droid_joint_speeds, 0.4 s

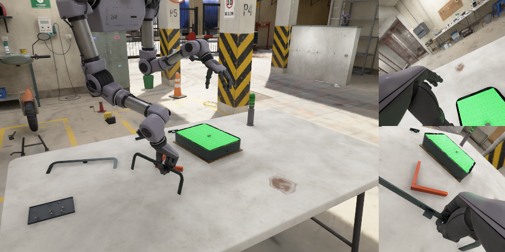R joints 1 -8 75 14 -70 -78, 363 -162 56, -8 -24 -97, 27 93 -25, 0, tips 15 47 122, 21 54 125, 5 50 123, -12 43 56, -28 40 51. L joints -14 7 131 11 -75 -4, 400 269 321, 8 -2 -100, -98 17 -9, 96, tips 15 13 122, 26 -106 124, 5 -106 125, -16 -106 122, -40 -102 103. Torso joints 676. Base. Camera 954 -956 641, -47 80 -37, 87 50 -1

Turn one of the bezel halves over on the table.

[0.02, 0.03, -0.06, 0.13, 0.06, -0.05, 1.00, 0.000, 0.000, 0.000, 0.000, 0.000, 0.000, 0.000, 0.000, 0.000, 0.000, 0.000, 0.000, 0.000, 0.000, 0.000, 0.00, 0.00, 0.00, 0.00, 0.00, 0.00, 0.00, 0.000, 0.000, 0.000, 0.000, 0.000, 0.000, 0.000, 0.000, 0.000, 0.000, 0.000, 0.000, 0.000, 0.000, 0.000, 0.000, 0.000, 0.000, 0.000]
